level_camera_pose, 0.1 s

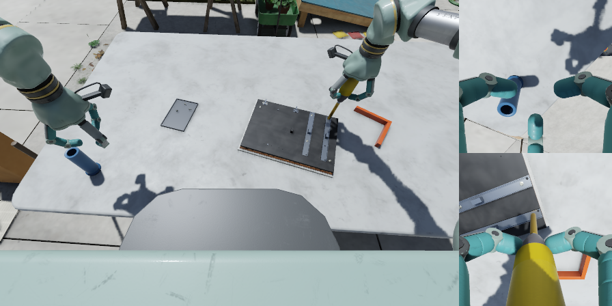R 370 459 497, 1 100 0, 93 -1 37, 28, tips 0 -23 131, 19 9 131, -18 11 131. L -344 414 292, 0 100 0, 87 0 -49, 43, tips 0 30 133, 26 -15 132, -26 -15 133. Base. Head 0 59. Camera 1353, 0 85 52, 100 0 0
R592615374501600500593499537028t500500500i500500500m500500500 L414603323500600500587500451043t500500500i500500500m500500500 B500500500 E500500

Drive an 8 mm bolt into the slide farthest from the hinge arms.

R592617374501600500593499537013t499520486i477488481m524482479
